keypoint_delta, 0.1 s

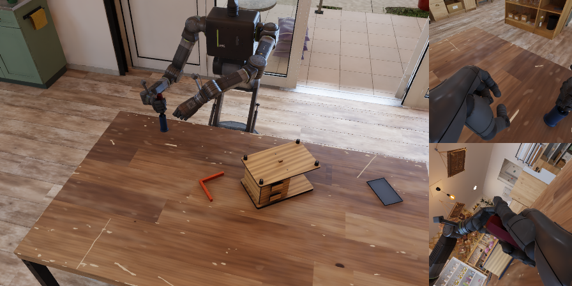R -249 1095 1490, 93 -28 -24, -28 -11 -96, 0, tips 66 97 77, 21 33 80, 5 28 66, -11 26 61, -27 36 71. L -181 1074 1355, -40 82 41, 71 0 70, 5, tips 17 -33 106, 18 -62 108, 7 -43 74, -10 -40 66, -21 -40 59. Base. Camera 2065, -1 69 73, 100 1 0

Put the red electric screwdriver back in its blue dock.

R500505500500501500500501500t498499503i500499494m500501494r500502495l500501496 L500500500t500500500i500500500m500500500r500500499l500500500 B500500500
